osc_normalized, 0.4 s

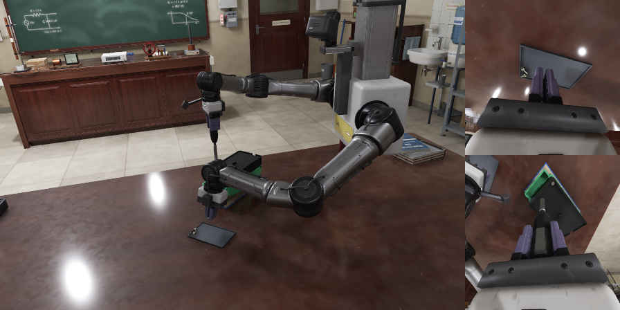R 614 23 327, 0 0 -100, 28 -96 0, 29. L 647 243 64, 16 5 -99, -85 51 -11, 4. Base. Camera 592 1327 779, -3 -91 -41, -100 6 -6

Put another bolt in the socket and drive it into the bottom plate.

[-0.206, 0.191, 0.021, 0.003, 0.002, 0.204, 0.99, -0.182, -0.049, 0.038, 0.102, -0.304, -0.290, 0.86, 0.000, 0.000, 0.000]
